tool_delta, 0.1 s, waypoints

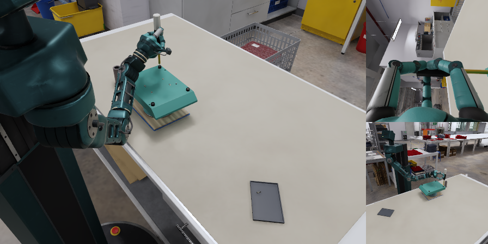R -92 520 1128, 37 -2 93, -43 88 19, 15, tips 0 -8 144, 6 3 143, -28 16 153. Base. Camera 813, 0 67 74, 100 -1 0

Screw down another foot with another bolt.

R501502500500500500485t500504498i488493492m538478477 B500500499
